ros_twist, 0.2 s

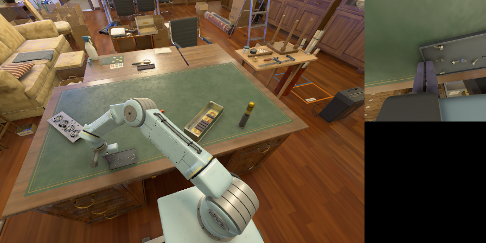R 480 440 778, -22 -2 -98, -1 -100 2, 3. Base. Camera 13 161 1526, 62 -19 -76, -30 -95 0

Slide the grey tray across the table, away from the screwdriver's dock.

twist: {linear: {x: 0.011, y: 0.059, z: 0.002}, angular: {x: 0.01, y: -0.01, z: -0.06}}
gripper: {position: 0.000}
cmd_vel: {linear: {x: 0.000, y: 0.000}, angular: {z: 0.00}}
